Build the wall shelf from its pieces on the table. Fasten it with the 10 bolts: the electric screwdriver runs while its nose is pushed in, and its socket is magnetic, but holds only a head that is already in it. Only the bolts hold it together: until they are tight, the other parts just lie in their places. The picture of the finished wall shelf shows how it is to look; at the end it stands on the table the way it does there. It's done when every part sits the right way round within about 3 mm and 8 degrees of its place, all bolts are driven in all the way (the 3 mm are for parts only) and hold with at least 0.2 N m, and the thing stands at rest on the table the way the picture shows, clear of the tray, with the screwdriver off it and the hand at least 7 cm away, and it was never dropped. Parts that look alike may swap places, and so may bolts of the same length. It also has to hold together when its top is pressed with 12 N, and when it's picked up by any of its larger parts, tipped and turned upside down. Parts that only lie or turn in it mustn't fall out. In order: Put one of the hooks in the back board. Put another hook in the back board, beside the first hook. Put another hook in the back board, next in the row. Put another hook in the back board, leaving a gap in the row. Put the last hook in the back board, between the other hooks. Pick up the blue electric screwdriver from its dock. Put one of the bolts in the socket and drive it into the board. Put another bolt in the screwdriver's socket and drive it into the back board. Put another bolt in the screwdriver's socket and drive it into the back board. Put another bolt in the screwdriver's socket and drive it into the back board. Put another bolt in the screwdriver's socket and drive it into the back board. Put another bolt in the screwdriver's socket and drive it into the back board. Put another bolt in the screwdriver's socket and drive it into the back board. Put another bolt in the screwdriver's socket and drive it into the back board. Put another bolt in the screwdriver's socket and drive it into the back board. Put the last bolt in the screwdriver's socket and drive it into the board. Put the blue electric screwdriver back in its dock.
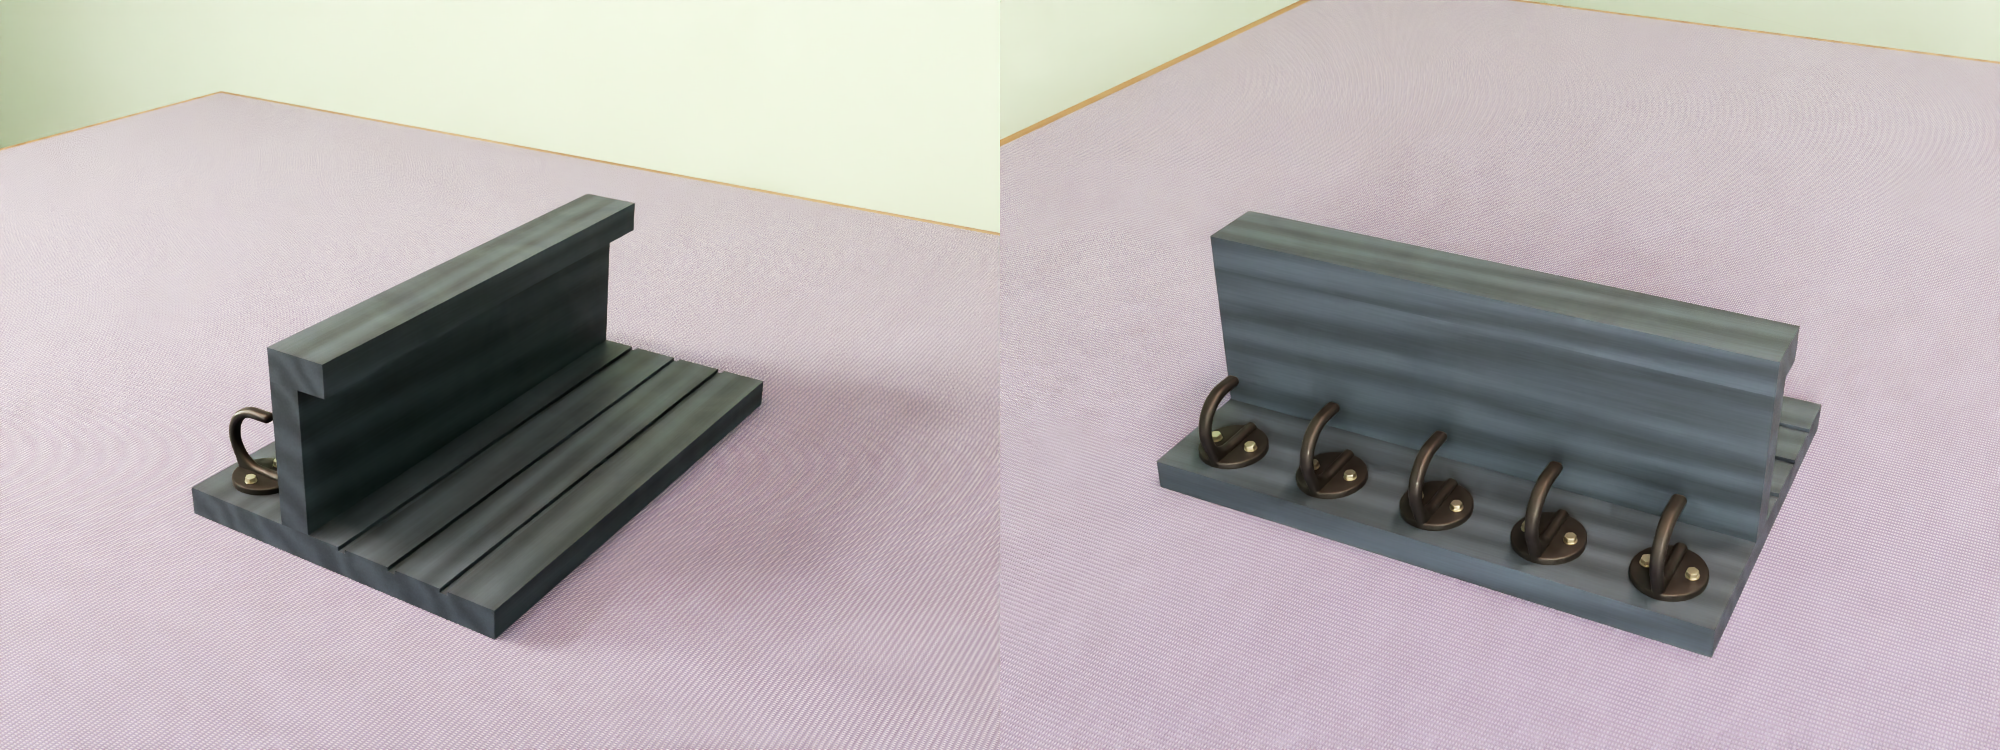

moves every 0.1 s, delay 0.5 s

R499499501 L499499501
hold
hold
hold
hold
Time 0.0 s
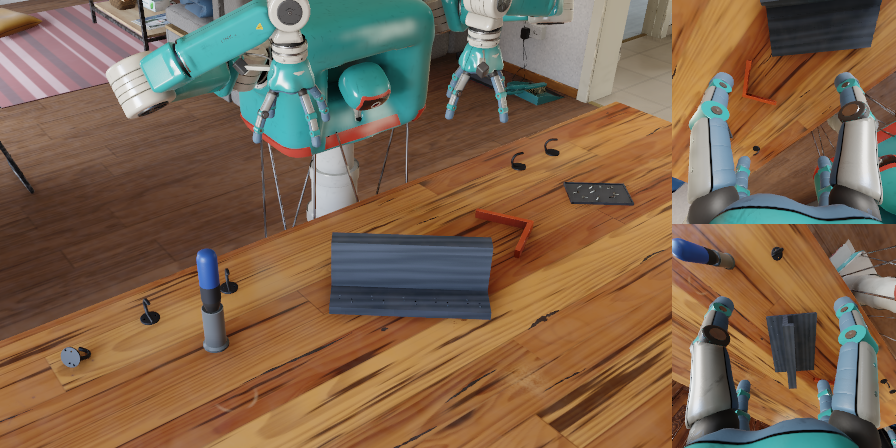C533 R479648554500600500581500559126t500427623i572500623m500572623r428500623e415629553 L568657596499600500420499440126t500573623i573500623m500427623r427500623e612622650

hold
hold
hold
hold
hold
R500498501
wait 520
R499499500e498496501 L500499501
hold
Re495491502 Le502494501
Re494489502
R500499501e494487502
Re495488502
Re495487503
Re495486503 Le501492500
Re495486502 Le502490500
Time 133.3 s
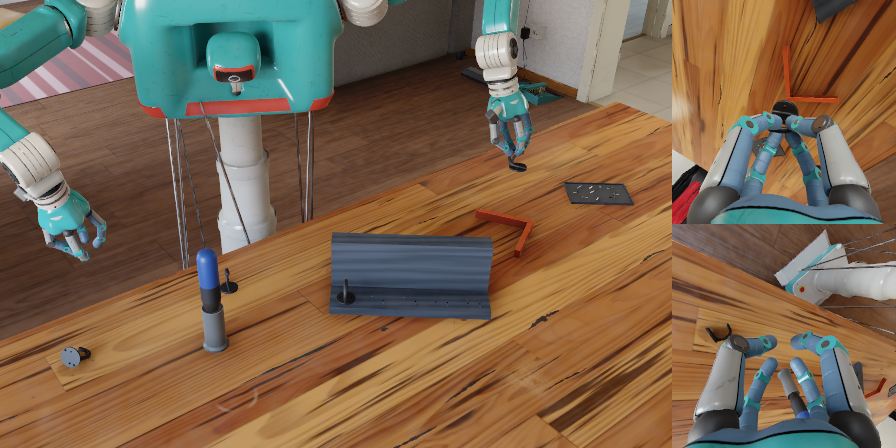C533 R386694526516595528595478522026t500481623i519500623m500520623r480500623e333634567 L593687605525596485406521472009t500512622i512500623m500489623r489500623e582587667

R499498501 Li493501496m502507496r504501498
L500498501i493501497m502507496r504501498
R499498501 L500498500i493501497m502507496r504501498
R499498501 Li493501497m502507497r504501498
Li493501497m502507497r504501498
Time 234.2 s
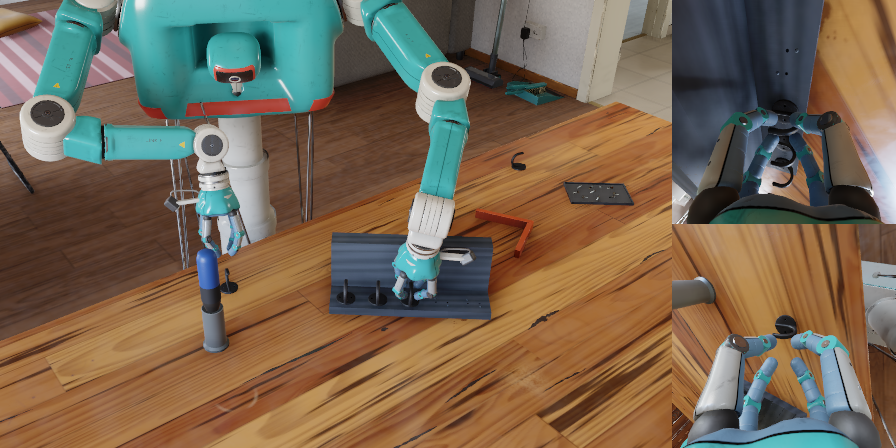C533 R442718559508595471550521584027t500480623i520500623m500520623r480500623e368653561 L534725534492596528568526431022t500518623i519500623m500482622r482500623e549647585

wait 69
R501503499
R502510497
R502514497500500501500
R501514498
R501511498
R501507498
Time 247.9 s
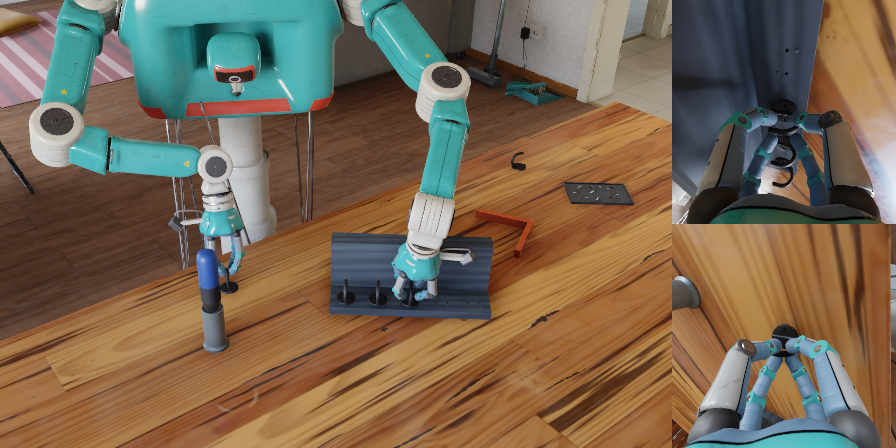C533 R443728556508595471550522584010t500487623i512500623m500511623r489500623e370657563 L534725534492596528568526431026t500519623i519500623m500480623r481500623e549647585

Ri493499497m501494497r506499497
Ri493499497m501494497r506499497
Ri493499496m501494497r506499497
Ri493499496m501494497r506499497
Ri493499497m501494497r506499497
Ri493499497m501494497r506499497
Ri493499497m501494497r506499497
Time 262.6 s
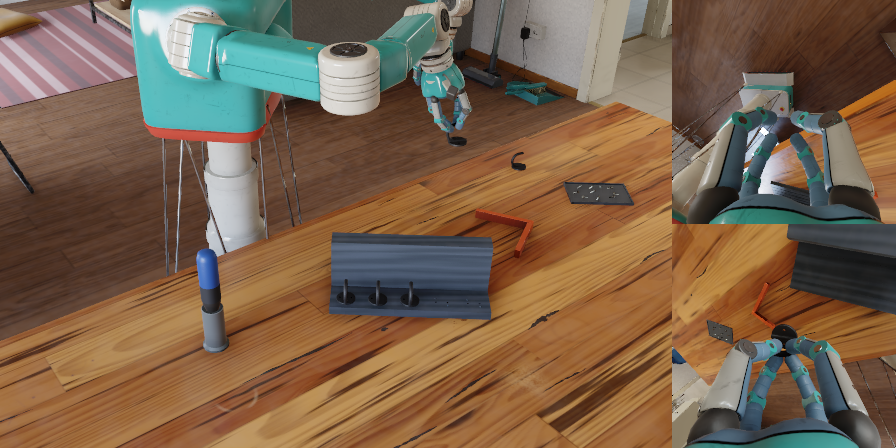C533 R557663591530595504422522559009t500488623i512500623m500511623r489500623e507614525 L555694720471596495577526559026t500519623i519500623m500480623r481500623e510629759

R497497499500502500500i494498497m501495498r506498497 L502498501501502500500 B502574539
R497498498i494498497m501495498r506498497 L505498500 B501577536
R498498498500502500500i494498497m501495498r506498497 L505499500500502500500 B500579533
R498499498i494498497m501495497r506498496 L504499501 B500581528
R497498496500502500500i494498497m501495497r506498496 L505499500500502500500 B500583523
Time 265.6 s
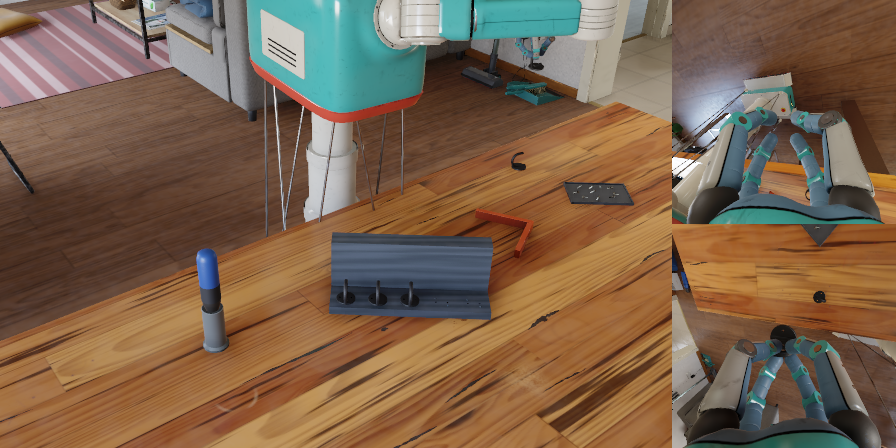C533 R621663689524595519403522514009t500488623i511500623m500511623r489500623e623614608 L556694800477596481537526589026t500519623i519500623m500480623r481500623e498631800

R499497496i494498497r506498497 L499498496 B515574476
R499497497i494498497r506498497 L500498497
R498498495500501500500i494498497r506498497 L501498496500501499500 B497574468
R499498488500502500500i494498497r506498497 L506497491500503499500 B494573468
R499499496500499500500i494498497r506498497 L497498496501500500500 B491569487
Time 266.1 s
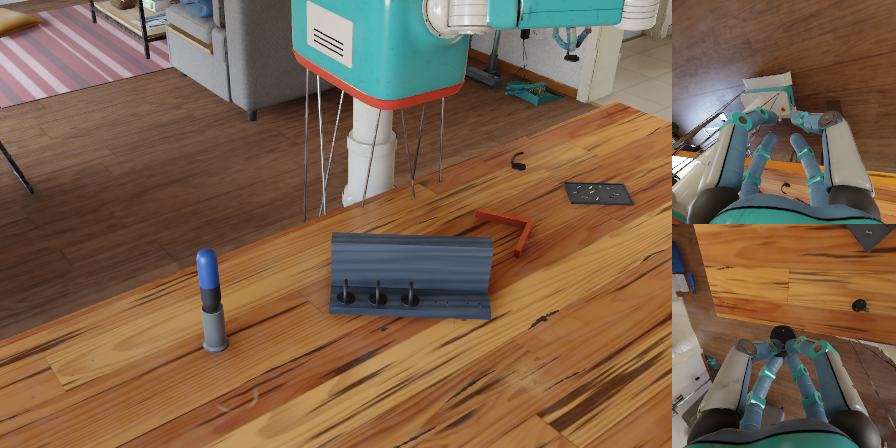C533 R645664703524595519403522514009t500488623i511500623m500511623r489500623e646614621 L580694813477596481537526589026t500519623i519500623m500480623r481500623e521631815

Ri494498497r506498497 L492500502500498500500 B492567477
R499497496500500500500i494498497r506498497 L500499496500500500500 B492566464
R500498482500503500500i494498497r506498497 L511497486500502500500 B491564457
R501499478500503500500i494498497r506498497 L514497482500503500500 B491561455
R500498485500502500500i494498497r506498497 L509499488500502500500 B491558456
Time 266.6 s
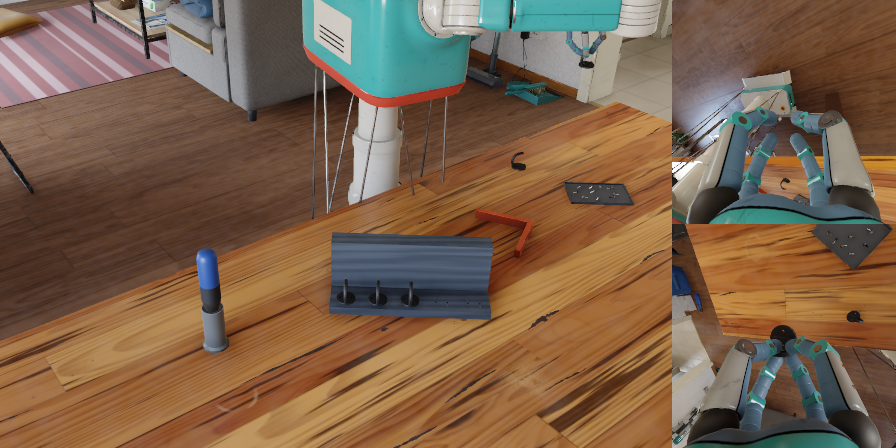C533 R649663688526595516406522526009t500488623i511500623m500511623r489500623e641613609 L599693806476596485549526583026t500519623i519500623m500480623r481500623e540631816

R500498493i494498497r506498497 L503499494 B491555460
R501498498500499500500i494498497r506498497 L499498497 B492552467
R504498504500498500500t500505497i495498497r506498497 L494498502500498500500 B493550478
R508499511500497500500i495498497r506498497 L490499510500496500500 B494548491
R509499517500495500500t500504498i494498498r506498498 L487499516500495500500 B496546506
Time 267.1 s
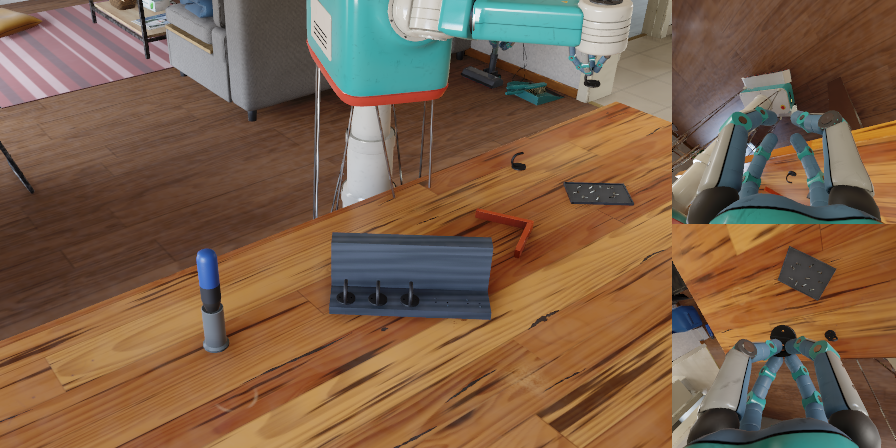C533 R643664658529595509414522547009t500488623i511500623m500510623r489500623e615613582 L621694784473596491567526570026t500519623i519500623m500480623r481500623e567632809

R508498520500494499500i494498497r506498497 L485499519500494500500
R505498513i494498497r506498497 L489499513
R500497500500500500500i494498497r506498497 L498497500
R497498494500501500500i495498497r506498497 L502497495500501500500
Ri495498497r506498497 L502499497
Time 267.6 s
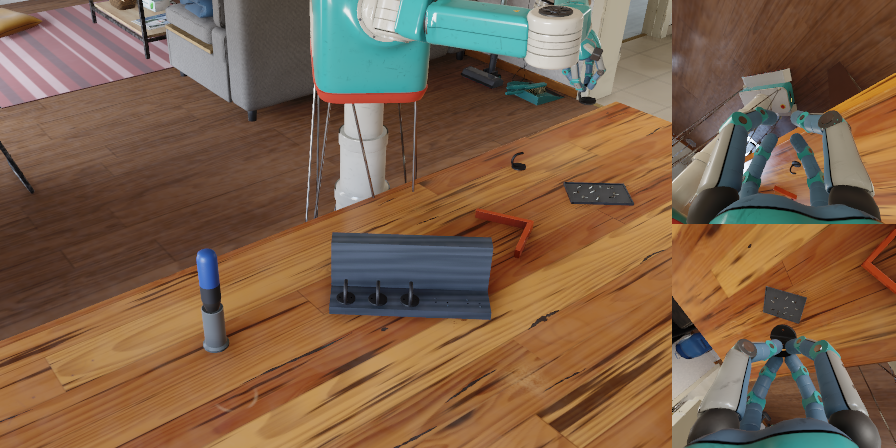C533 R634664638530595504422521559009t500488622i512500622m500510623r489500623e593613569 L631694767471596495576526559026t500519623i519500623m500480623r481500623e583632801

Ri495498497r506498497
Ri495498498r506498497
Ri495498498r506498497 L499497499
R499498499i495498498r506498497
R499498500i494498497r506498497 B500500500
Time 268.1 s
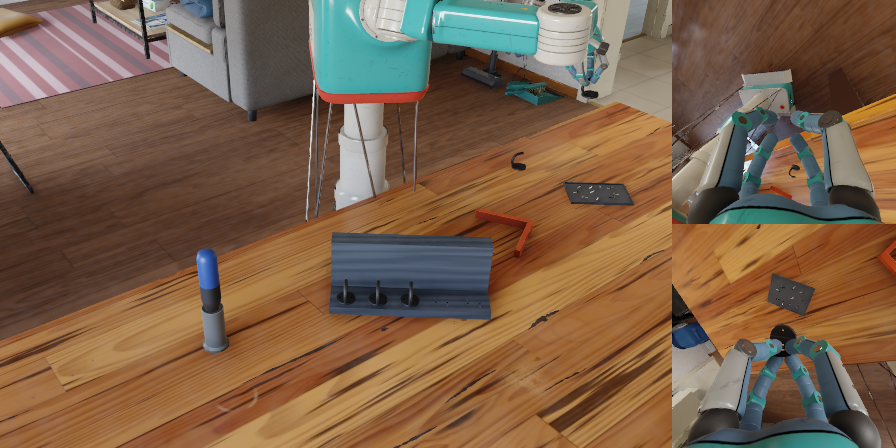C533 R637663645530595506419522554009t500488623i511500622m500510623r489500623e598614574 L626694773472596493572526564026t500519623i519500623m500480623r481500623e577631807

Ri494498497r506498497
Ri494498498r506498497 L499498500
R500498503i495498498m500495497r506498497 L496499502
R498498503i495498498r506498497
R498499500i495498497r506498497 L499498500
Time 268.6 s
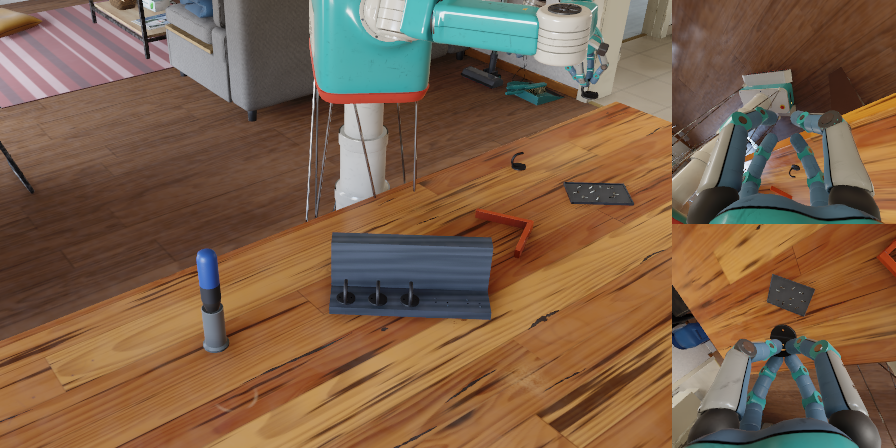C533 R637664645530595506419522554009t500488623i512500622m500510623r489500623e598614574 L627694773472596493572526564026t500519623i519500623m500480623r481500623e577631806

R499499498i494498497r506498497
Ri495498498r506498498 L501499499
Ri495498498m500495498r506498497
R498498499i495498498r506498497
Ri494498498r506498497 L500498499
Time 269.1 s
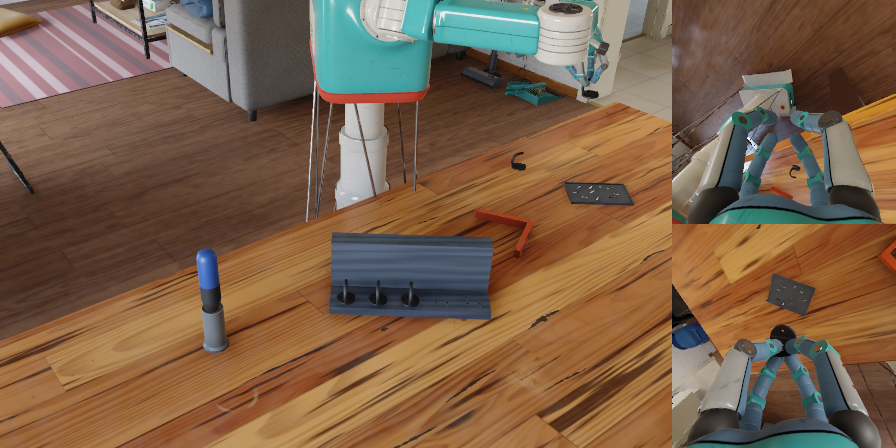C533 R638663646530595506419522554009t500488623i512500623m500510623r489500623e598614574 L626694773472596493572526564026t500519623i519500623m500480623r481500623e577631807

Ri494498497r506498497
Ri494498497r506498497
Ri495498497r506498497
Ri495498497r506498497
Ri495498497r506498497
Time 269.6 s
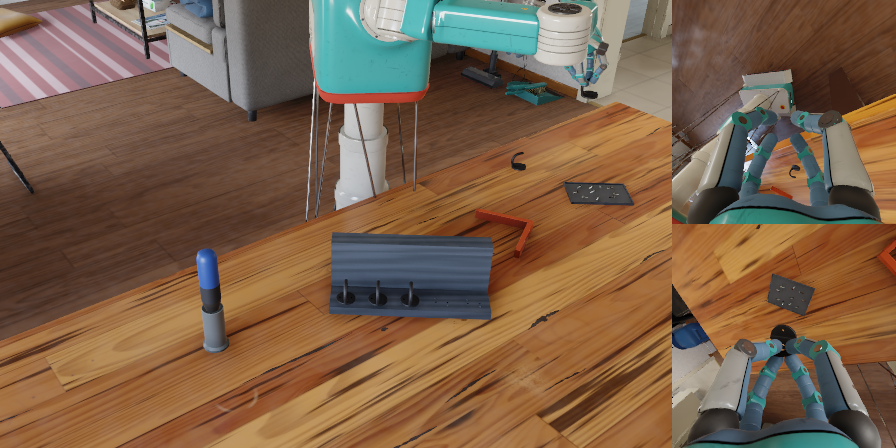C533 R637663645530595506419522554009t500488623i512500623m500510623r489500623e598614574 L626694773472596493572526564026t500519623i519500623m500480623r481500623e577631807

Ri495498498r506498497 L499499500
Ri495498498r506498497
Ri495498498r506498497
Ri494498497r506498497
Ri494498497r506498497
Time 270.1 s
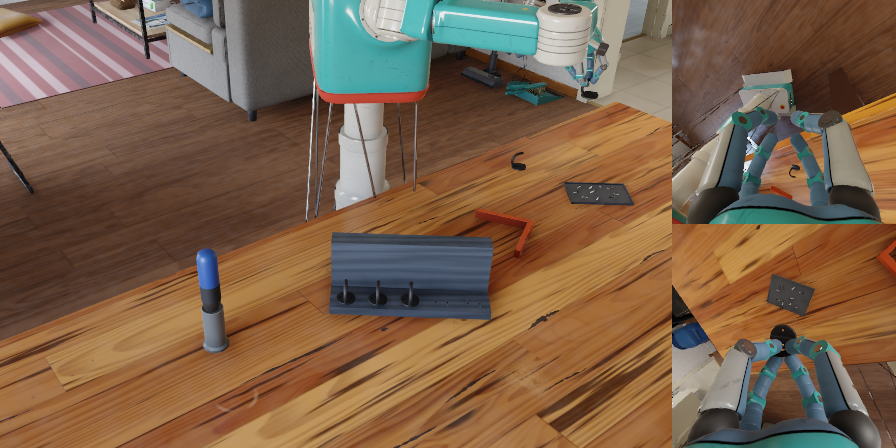C533 R637664645530595506419522554009t500488623i512500622m500510623r489500623e598614574 L627694773472596493572526564026t500519623i519500623m500480623r481500623e577631806

Ri495498497r506498497
Ri495498498r506498497
Ri495498498r506498497
Ri495498498r506498497
Ri495498498r506498497
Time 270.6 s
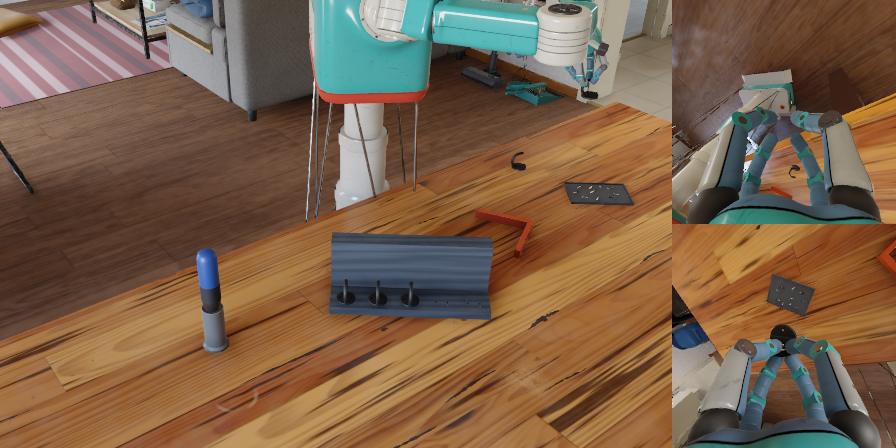C533 R637664645530595506419522554009t500488623i512500622m500510623r489500623e598614574 L627694773472596493572526564026t500519623i519500623m500480623r481500623e577631806

Ri495498498r506498497
Ri495498497r506498497
Ri494498497r506498497
Ri495498497r506498497
Ri495498498r506498497
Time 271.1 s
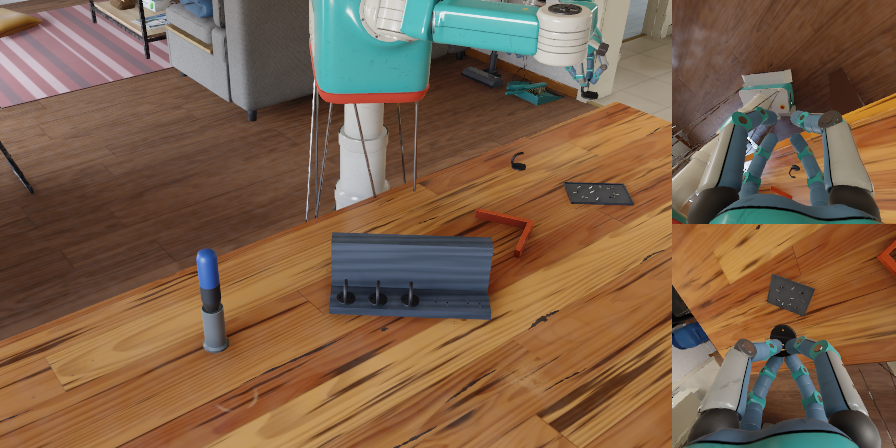C533 R637664645530595506419522554009t500488623i512500622m500510623r489500623e598614574 L627694773472596493572526564026t500519623i519500623m500480623r481500623e577631806

Ri495498498r506498497
Ri495498498r506498497
Ri495498498r506498497
Ri495498498r506498497
Ri495498498r506498497
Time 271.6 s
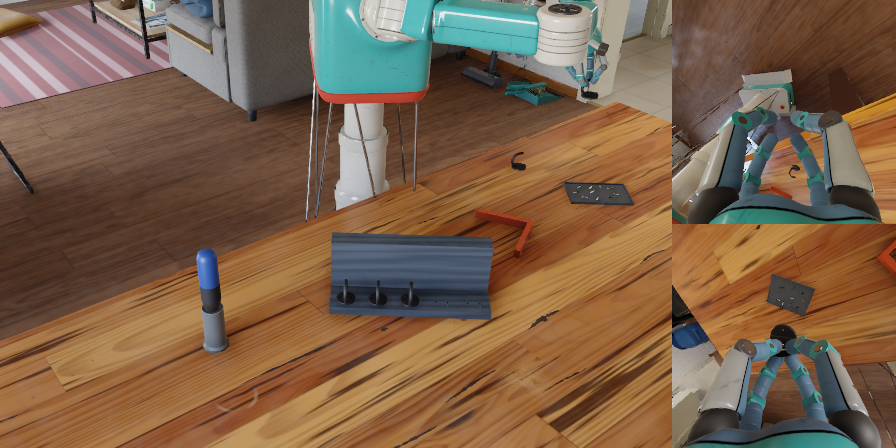C533 R637664645530595506419522554009t500488623i512500622m500510623r489500623e598614574 L627694773472596493572526564026t500519623i519500623m500480623r481500623e577631806

Ri495498497r506498497
Ri495498497r506498497
Ri495498498r506498497
Ri495498498r506498497
Ri495498498r506498497
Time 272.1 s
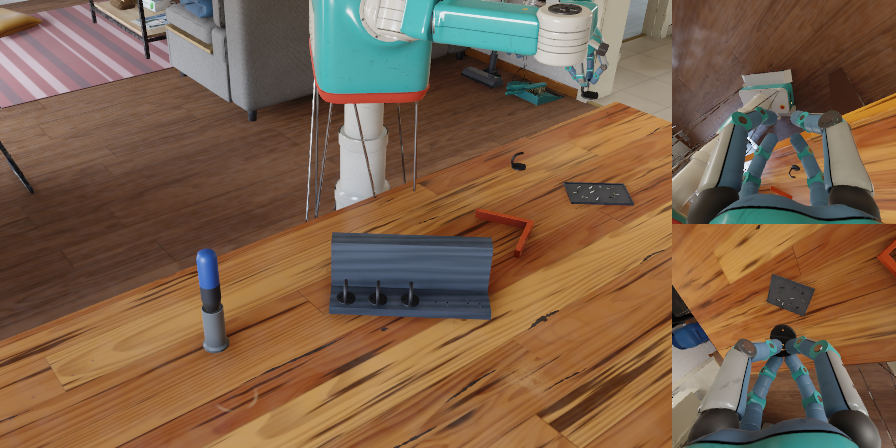C533 R637664645530595506419522554009t500488623i512500623m500510623r489500623e598614574 L627694773472596493572526564026t500519623i519500623m500480623r481500623e577631806

Ri495498498r506498497
Ri495498498r506498497
Ri495498498r506498497
Ri495498498r506498497
Ri495498497r506498497
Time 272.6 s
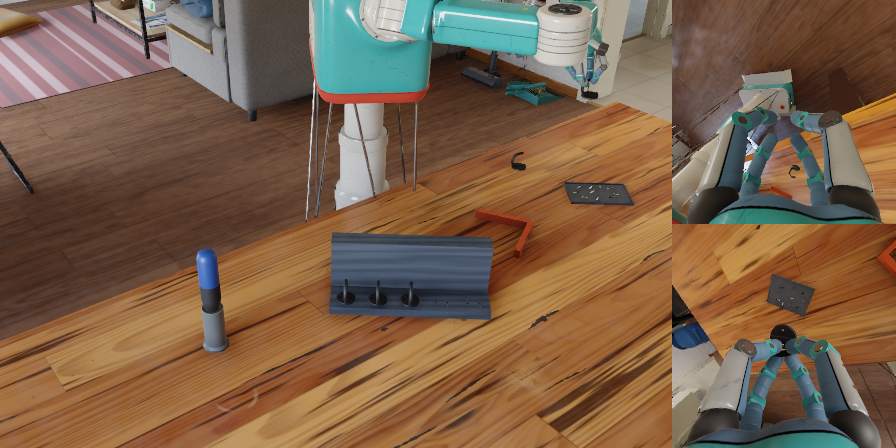C533 R637664645530595506419522554009t500488623i512500622m500510623r489500623e598614574 L627694773472596493572526564026t500519623i519500623m500480623r481500623e577631806

Ri495498497r506498497
Ri495498498r506498497
Ri495498498r506498497
Ri495498498r506498497
Ri495498498r506498497
Ri495498498r506498497
Ri495498498r506498497
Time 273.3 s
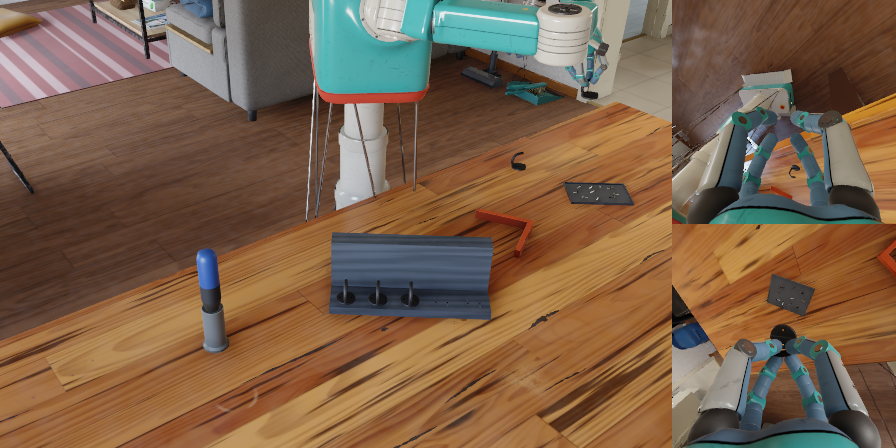C533 R637664645530595506419522554009t500488623i512500622m500510623r489500623e598614574 L627694773472596493572526564026t500519623i519500623m500480623r481500623e577631806

Ri495498497r506498497
Ri495498497r506498497
Ri495498498r506498497
Ri495498498r506498497
Ri495498498r506498497
Ri495498498r506498497
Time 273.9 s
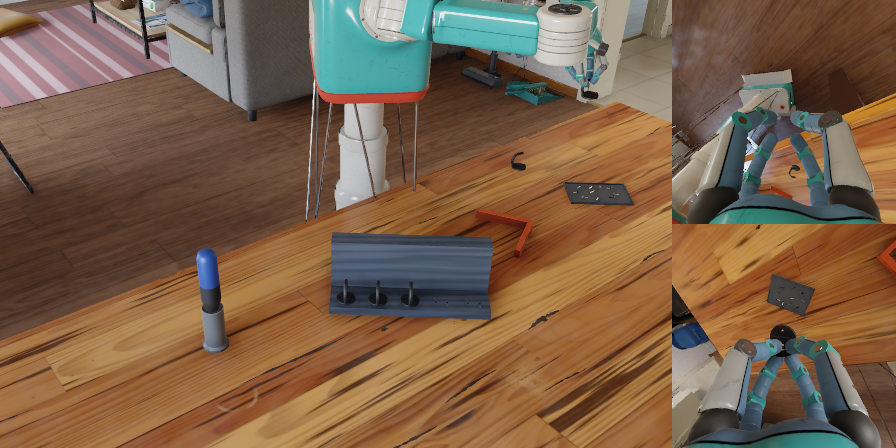C533 R637664645530595506419522554009t500488623i512500623m500510623r489500623e598614574 L627694773472596493572526564026t500519623i519500623m500480623r481500623e577631806

Ri495498498r506498497
Ri495498498r506498497
Ri495498498r506498497
Ri495498497r506498497
Ri495498497r506498497
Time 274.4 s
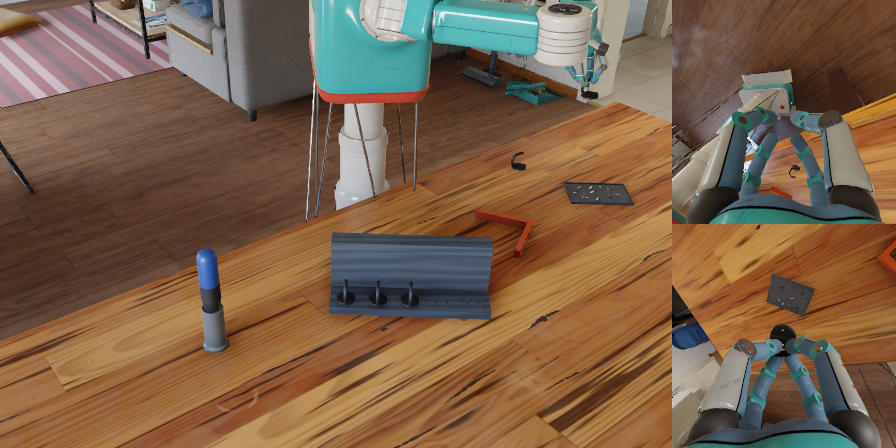C533 R637664645530595506419522554009t500488623i512500622m500510623r489500623e598614574 L627694773472596493572526564026t500519623i519500623m500480623r481500623e577631806

Ri495498498r506498497
Ri495498498r506498497
Ri495498498r506498497
Ri495498498r506498497
Ri495498498r506498497
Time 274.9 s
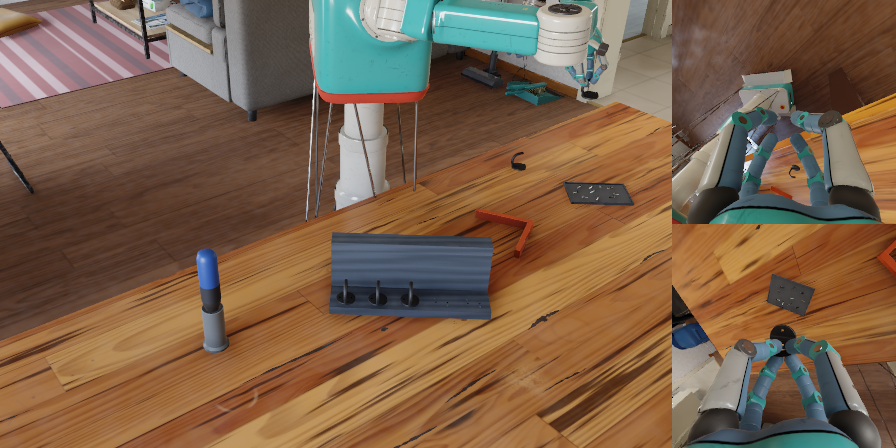C533 R637664645530595506419522554009t500488623i512500622m500510623r489500623e598614574 L627694773472596493572526564026t500519623i519500623m500480623r481500623e577631806

Ri495498498r506498497
Ri495498497r506498497
Ri495498497r506498497
Ri495498498r506498497
Ri495498498r506498497
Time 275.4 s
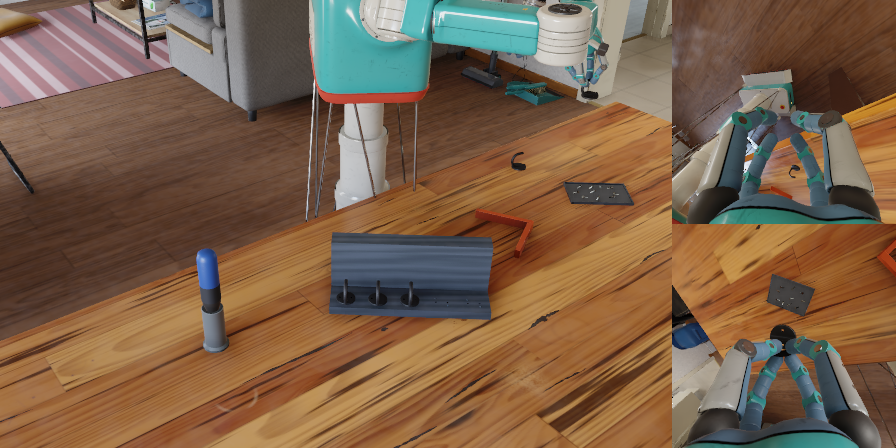C533 R637664645530595506419522554009t500488623i512500623m500510623r489500623e598614574 L627694773472596493572526564026t500519623i519500623m500480623r481500623e577631806

Ri495498498r506498497
Ri495498498r506498497
Ri495498498r506498497
Ri495498498r506498497
Ri495498498r506498497
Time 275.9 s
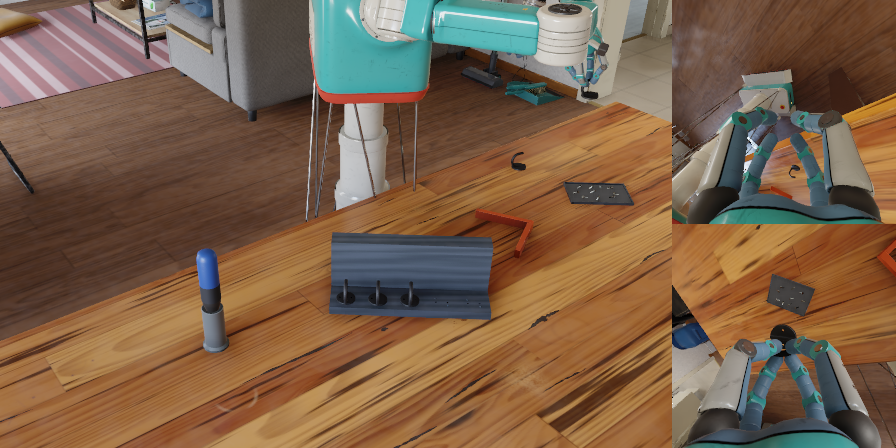C533 R637664645530595506419522554009t500488623i512500622m500510623r489500623e598614574 L627694773472596493572526564026t500519623i519500623m500480623r481500623e577631806

Ri495498497r506498497
Ri495498497r506498497
Ri495498498r506498497
Ri495498498r506498497
Ri495498498r506498497
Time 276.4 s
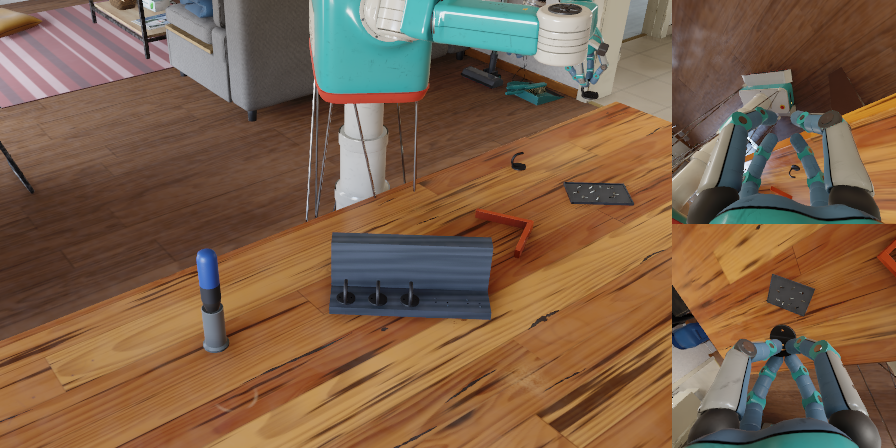C533 R637664645530595506419522554009t500488623i512500623m500510623r489500623e598614574 L627694773472596493572526564026t500519623i519500623m500480623r481500623e577631806

Ri495498498r506498497
Ri495498498r506498497
Ri495498498r506498497
Ri495498497r506498496
Ri495498497r506498497
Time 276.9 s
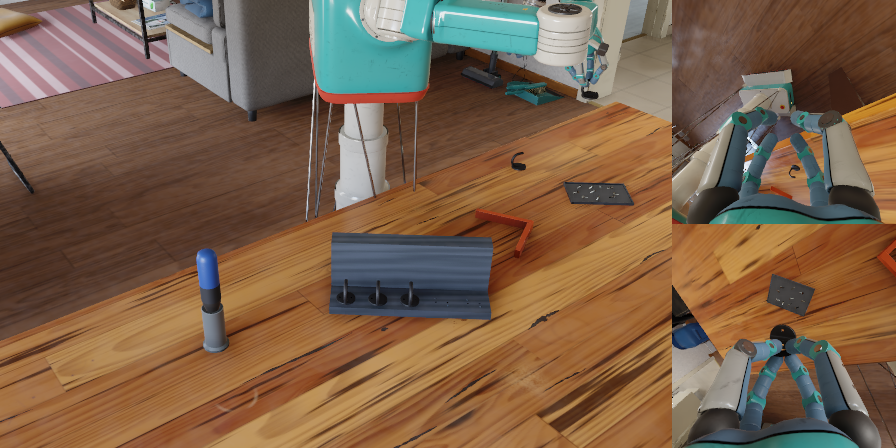C533 R637664645530595506419522554009t500488623i512500623m500510623r489500623e598614574 L627694773472596493572526564026t500519623i519500623m500480623r481500623e577631806

Ri495498497r506498497
Ri495498498r506498497
Ri495498498r506498497
Ri495498498r506498497
Ri495498498r506498497
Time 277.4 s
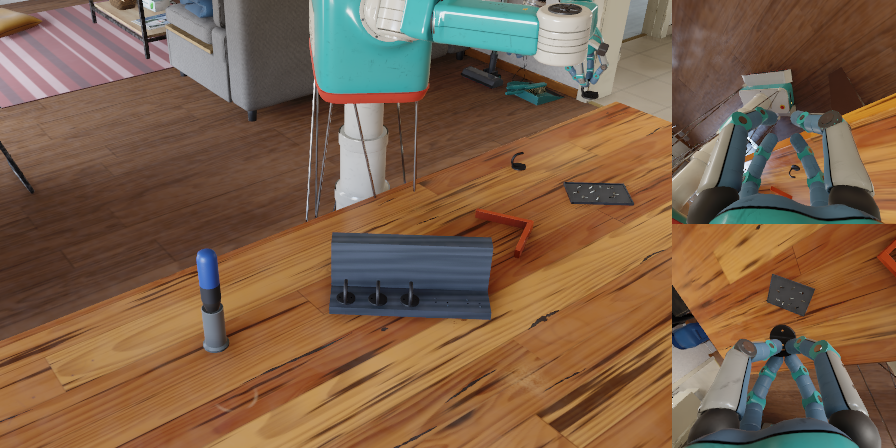C533 R637664645530595506419522554009t500488623i512500622m500510623r489500623e598614574 L627694773472596493572526564026t500519623i519500623m500480623r481500623e577631806

Ri495498498r506498497
Ri495498498r506498497
Ri495498497r506498497
Ri495498497r506498497
Ri495498498r506498497
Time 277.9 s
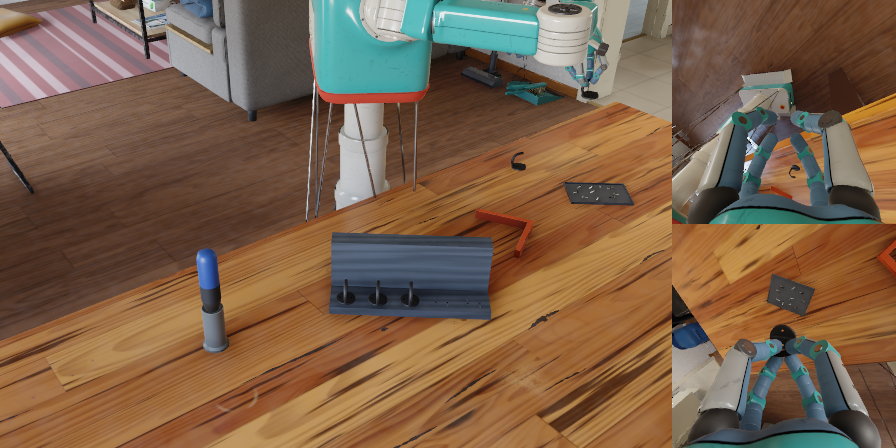C533 R637664645530595506419522554009t500488623i512500622m500510623r489500623e598614574 L627694773472596493572526564026t500519623i519500623m500480623r481500623e577631806

Ri495498498r506498497
Ri495498498r506498497
Ri495498498r506498497
Ri495498498r506498497
Ri495498498r506498497
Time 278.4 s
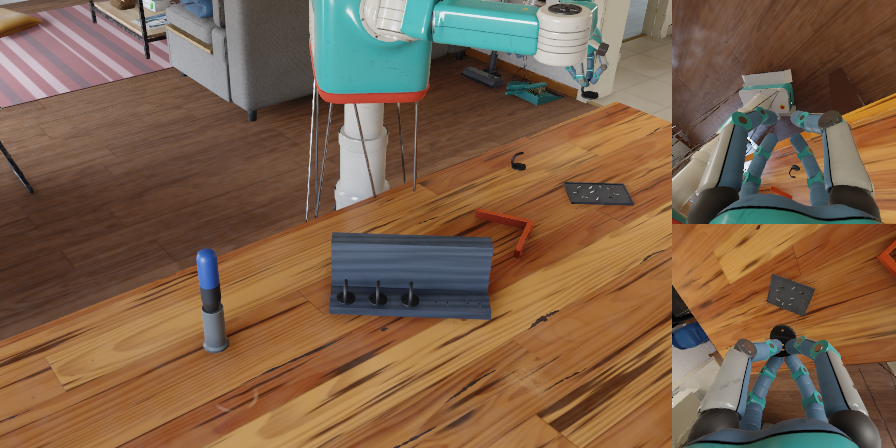C533 R637664645530595506419522554009t500488623i512500622m500510623r489500623e598614574 L627694773472596493572526564026t500519623i519500623m500480623r481500623e577631806

Ri495498497r506498497
Ri495498497r506498497
Ri495498498r506498497
Ri495498498r506498497
Ri495498498r506498497
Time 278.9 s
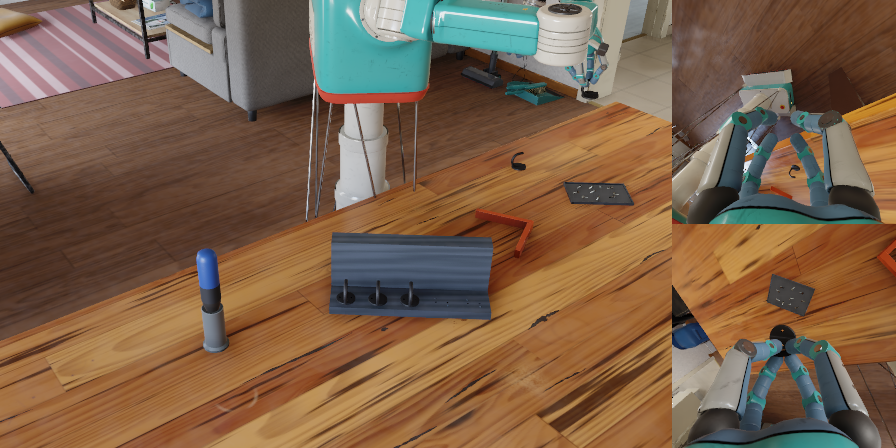C533 R637664645530595506419522554009t500488623i512500623m500510623r489500623e598614574 L627694773472596493572526564026t500519623i519500623m500480623r481500623e577631806

Ri495498498r506498497
Ri495498498r506498497
Ri495498498r506498497
Ri495498497r506498497
Ri495498497r506498497
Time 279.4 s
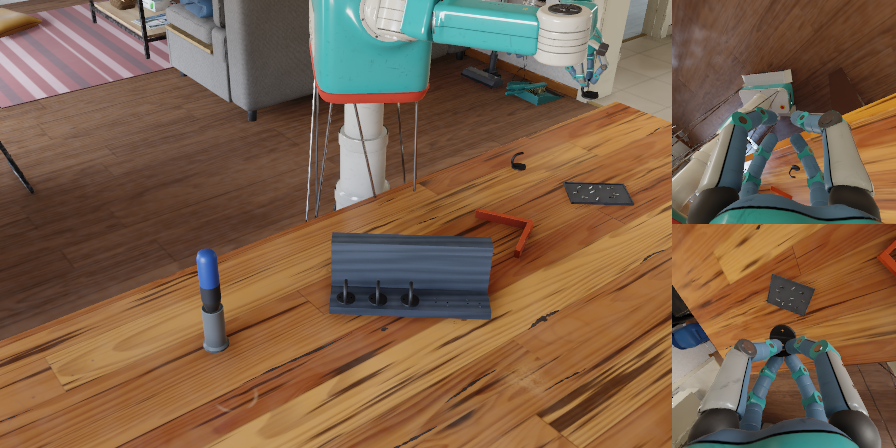C533 R637664645530595506419522554009t500488623i512500622m500510623r489500623e598614574 L627694773472596493572526564026t500519623i519500623m500480623r481500623e577631806

Ri495498498r506498497
Ri495498498r506498497
Ri495498498r506498497
Ri495498498r506498497
Ri495498498r506498497
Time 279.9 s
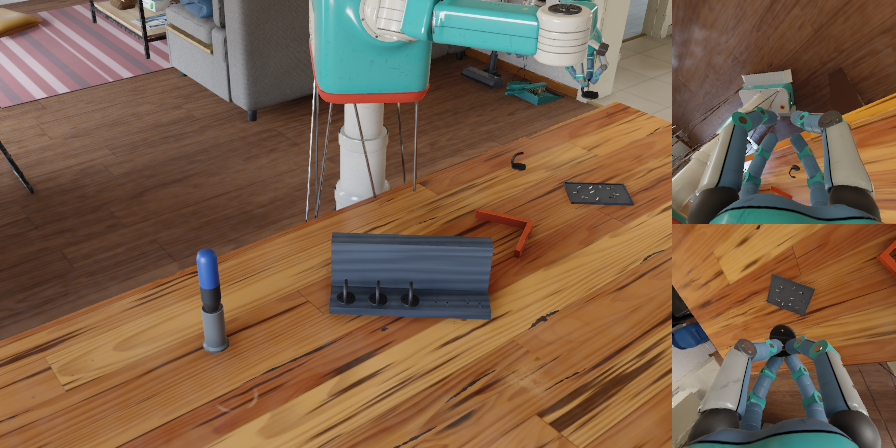C533 R637664645530595506419522554009t500488623i512500622m500510623r489500623e598614574 L627694773472596493572526564026t500519623i519500623m500480623r481500623e577631806

Ri495498498r506498497
Ri495498497r506498497
Ri495498497r506498497
Ri495498498r506498497
Ri495498498r506498497
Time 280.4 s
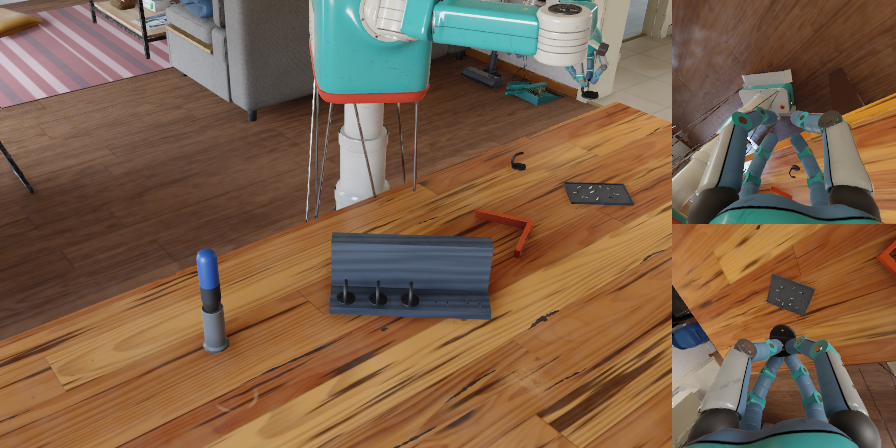C533 R637664645530595506419522554009t500488623i512500623m500510623r489500623e598614574 L627694773472596493572526564026t500519623i519500623m500480623r481500623e577631806

Ri495498498r506498497
Ri495498498r506498497
Ri495498498r506498497
Ri495498498r506498497
Ri495498497r506498497
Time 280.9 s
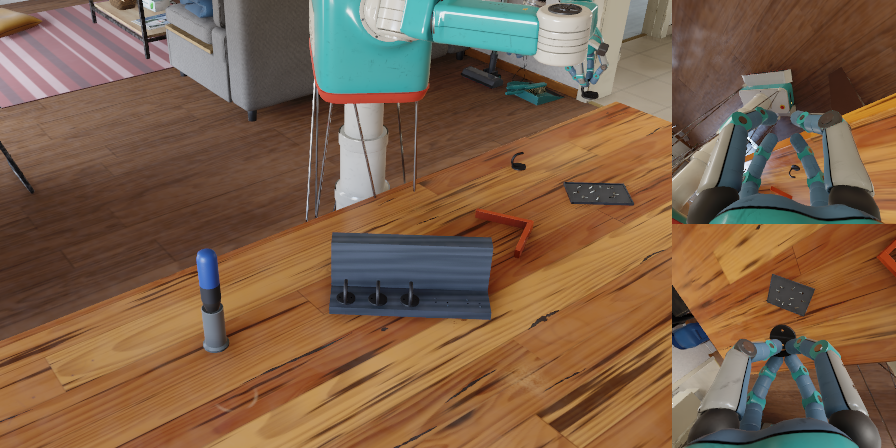C533 R637664645530595506419522554009t500488623i512500622m500510623r489500623e598614574 L627694773472596493572526564026t500519623i519500623m500480623r481500623e577631806

Ri495498497r506498497
Ri495498497r506498497
Ri495498498r506498497
Ri495498498r506498497
Ri495498498r506498497
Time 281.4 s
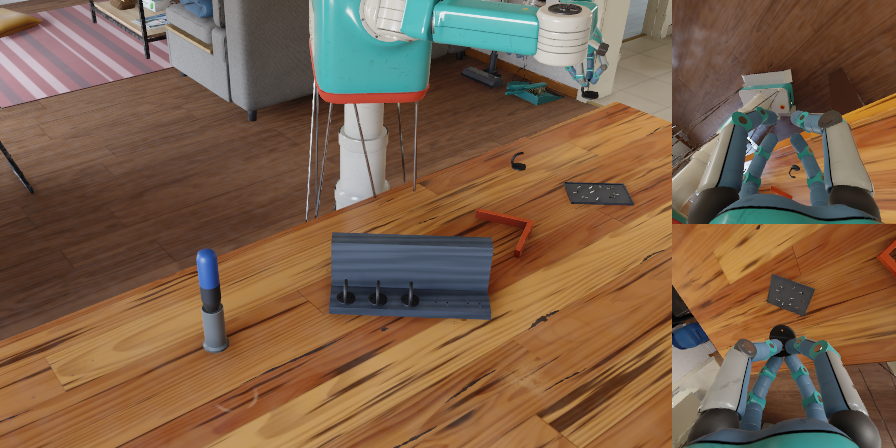C533 R637664645530595506419522554009t500488623i512500623m500510623r489500623e598614574 L627694773472596493572526564026t500519623i519500623m500480623r481500623e577631806

Ri495498498r506498497
Ri495498498r506498497
Ri495498498r506498497
Ri495498498r506498497
Ri495498498r506498498
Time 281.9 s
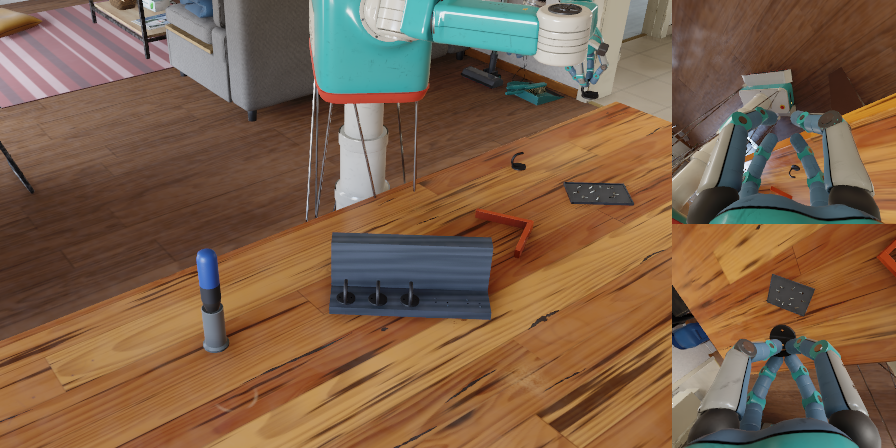C533 R637664645530595506419522554009t500488623i512500622m500510623r489500623e598614574 L627694773472596493572526564026t500519623i519500623m500480623r481500623e577631806

Ri495498497r506498497
Ri495498497r506498497
Ri495498498r506498497
Ri495498498r506498497
Ri495498498r506498497
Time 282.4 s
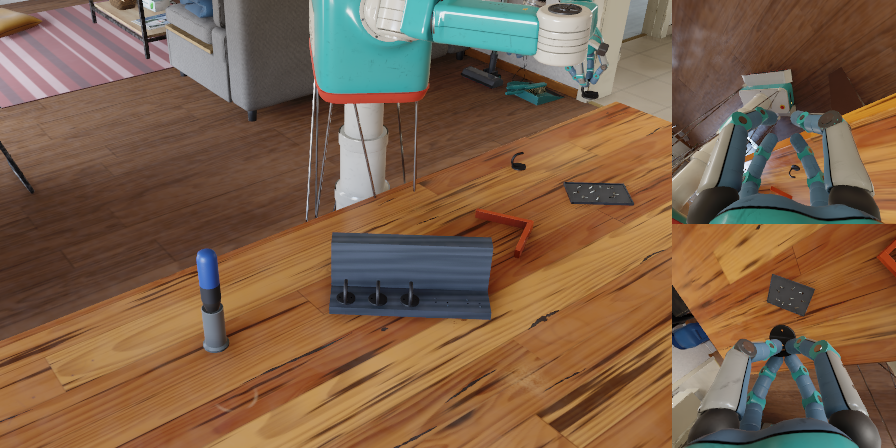C533 R637664645530595506419522554009t500488623i512500623m500510623r489500623e598614574 L627694773472596493572526564026t500519623i519500623m500480623r481500623e577631806

Ri495498498r506498497
Ri495498498r506498497
Ri495498498r506498497
Ri495498497r506498497
Ri495498497r506498497
